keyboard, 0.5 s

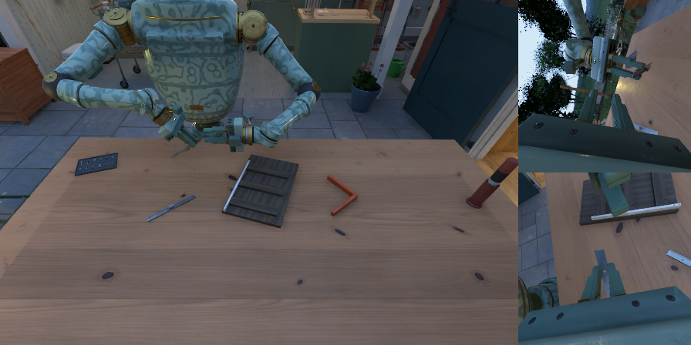R -238 569 754, 61 79 1, -10 8 -99, 14. L -168 504 705, -100 3 1, 3 100 0, 27. Base. Camera 690, 1 69 72, 100 -1 0

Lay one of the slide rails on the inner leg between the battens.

R> a10 r25 s39 i25 e21 l19 x14 L> a18 f1 j1 x1
